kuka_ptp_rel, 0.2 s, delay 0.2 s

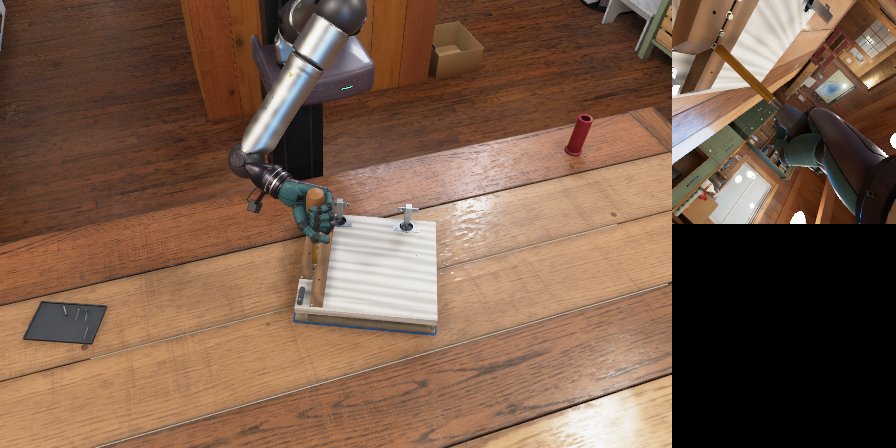R joints 0 59 -41 101 -55 -92 -59, 642 -123 223, 100 -1 -7, -1 96 -26, 0, tips 35 63 103, 20 36 69, 6 34 71, -8 28 70, -20 27 70. Torso joints 703. Base. Camera 1362 -338 1087, -64 21 -74, 31 95 1

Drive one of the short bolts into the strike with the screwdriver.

PTP_REL {A1 0.12, A2 0.27, A3 0.12, A4 -0.13, A5 0.18, A6 -0.07, A7 -0.26}
